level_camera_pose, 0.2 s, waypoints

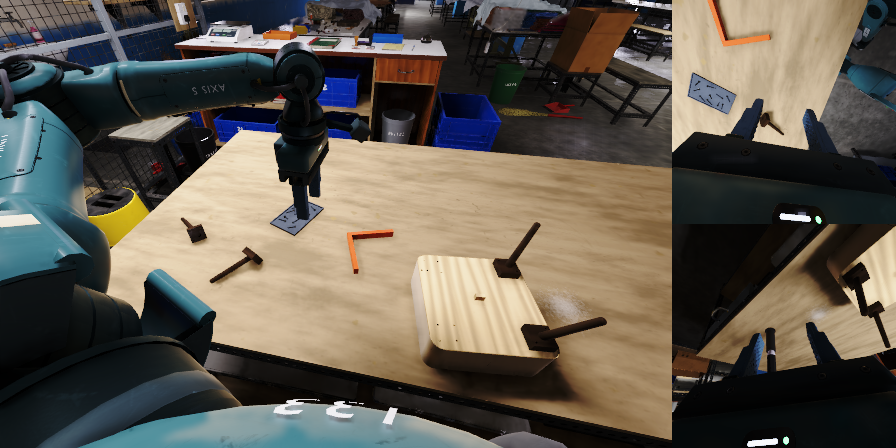R 452 323 84, 28 90 33, -76 0 65, 60. L -48 304 398, 0 100 0, -25 0 -97, 56. Base. Head 34 42. Camera 562, 0 67 74, 100 0 0
R613581271528590533424500565060 L488576350500600500475500403056 B500500500 E500500

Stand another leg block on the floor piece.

R613581271528590532425500566060 L488576350501600500475500403056 B486533501
